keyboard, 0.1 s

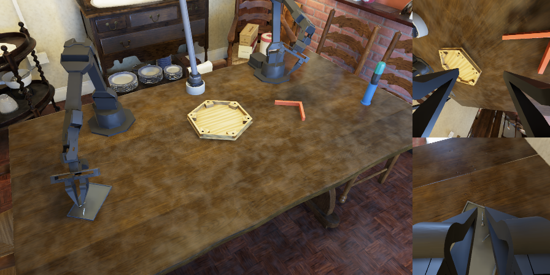R -419 805 596, 16 75 -64, -97 0 -23, 11. L 352 665 1243, -48 85 -23, 86 39 -34, 66. Camera 1619, 0 66 75, 100 0 0

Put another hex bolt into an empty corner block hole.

R> f2
